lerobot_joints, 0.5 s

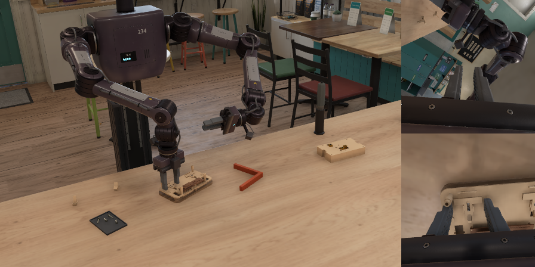R joints 76 7 -102 57 -72 -4 120, 536 -38 795, -2 0 -100, -35 94 0, 47. L joints 53 62 -89 86 -2 66 -7, 475 143 961, 0 -100 0, 51 0 86, 16. Torso joints 753. Base. Camera 1965 -524 1662, -84 36 -41, 42 91 -5
{"right_j1.pos": 75.7, "right_j2.pos": 6.9, "right_j3.pos": -101.6, "right_j4.pos": 56.6, "right_j5.pos": -71.8, "right_j6.pos": -4.4, "right_j7.pos": 119.7, "right_grip.pos": 43, "left_j1.pos": 53.5, "left_j2.pos": 62.0, "left_j3.pos": -88.7, "left_j4.pos": 86.4, "left_j5.pos": -1.5, "left_j6.pos": 65.7, "left_j7.pos": -6.6, "left_grip.pos": 15, "t1.pos": 752.7, "forward.pos": 0.0, "left.pos": 0.0, "turn_left.pos": 0.0}

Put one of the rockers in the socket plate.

{"right_j1.pos": 77.4, "right_j2.pos": 7.9, "right_j3.pos": -100.2, "right_j4.pos": 59.1, "right_j5.pos": -74.1, "right_j6.pos": -4.4, "right_j7.pos": 121.0, "right_grip.pos": 43, "left_j1.pos": 53.4, "left_j2.pos": 62.0, "left_j3.pos": -88.7, "left_j4.pos": 86.4, "left_j5.pos": -1.5, "left_j6.pos": 65.7, "left_j7.pos": -6.6, "left_grip.pos": 15, "t1.pos": 752.7, "forward.pos": 0.0, "left.pos": 0.0, "turn_left.pos": 0.0}
